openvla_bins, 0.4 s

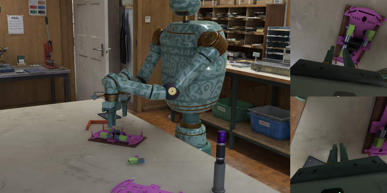R -115 98 1989, -1 97 23, -16 23 -96, 10. L -162 135 1726, -1 98 21, 37 -20 91, 28. Base. Camera 626, 1 -97 -23

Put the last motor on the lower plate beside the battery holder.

128 128 128 128 128 128 23 143 140 95 134 112 123 66 128 128 128
